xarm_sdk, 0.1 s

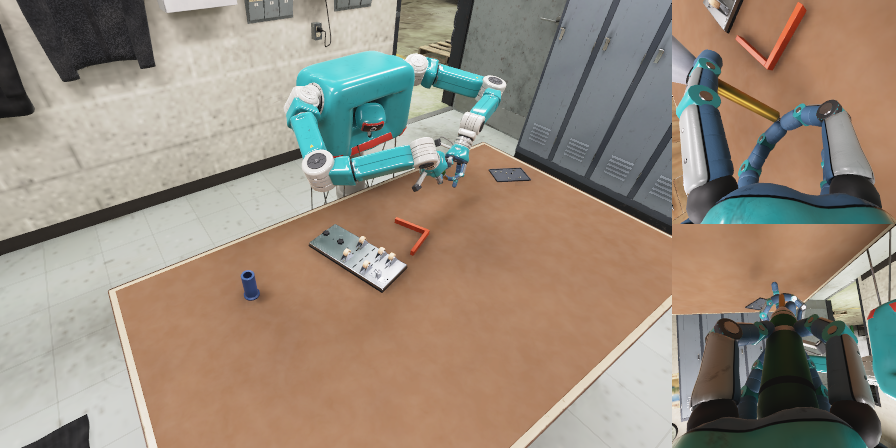R 467 -45 246, -23 74 -63, -71 32 62, 28, tips 0 -21 121, 22 0 122, 0 20 123, -19 0 122. L 440 63 145, 16 -62 -77, -99 -11 -11, 0, tips 0 5 111, 76 0 122, 0 -6 111, -76 0 122. Base. Camera 1071 -954 895, -60 48 -65, 63 78 0
right.set_servo_cartesian([467.3, -44.7, 245.8, 135.4, 27.0, -138.3])
right.set_gripper_position(186)
right.move_thumb(0.0, -21.4, 121.5)
right.move_index(21.6, 0.0, 122.0)
right.move_middle(0.0, 19.5, 123.0)
right.move_ring(-19.4, 0.0, 122.0)
left.set_servo_cartesian([440.1, 63.5, 145.3, -171.5, -39.1, -89.0])
left.set_gripper_position(0)
left.move_thumb(0.0, 5.2, 110.6)
left.move_index(75.5, 0.0, 121.8)
left.move_middle(0.0, -5.7, 110.7)
left.move_ring(-75.5, 0.0, 121.6)
base.move(0.0, 0.0, 0.0)

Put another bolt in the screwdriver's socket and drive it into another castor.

right.set_servo_cartesian([467.2, -44.1, 246.2, 135.4, 27.0, -138.2])
right.set_gripper_position(86)
right.move_thumb(0.0, 8.6, 101.5)
right.move_index(-21.4, -3.0, 84.0)
right.move_middle(1.0, -22.5, 85.0)
right.move_ring(21.7, -3.0, 86.8)
left.set_servo_cartesian([440.0, 62.3, 145.4, -171.6, -39.3, -88.6])
left.move_thumb(0.0, 0.7, 107.1)
left.move_index(75.2, 0.0, 121.9)
left.move_middle(0.0, 3.2, 103.7)
left.move_ring(-75.2, 0.0, 121.7)
